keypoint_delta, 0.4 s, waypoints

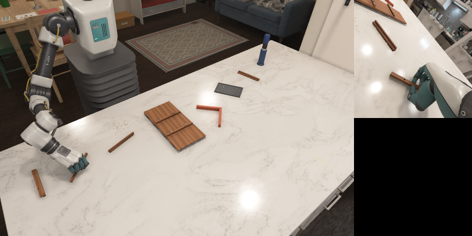R -409 830 613, 8 100 -2, 96 -9 -26, 0, tips 18 36 106, 19 55 108, 7 44 64, -10 43 57, -22 41 52. Base. Camera 832, -1 67 74, 100 1 0

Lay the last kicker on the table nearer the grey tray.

R499479501t500504499i501496498m500499500r500499500l500500500 B500500500
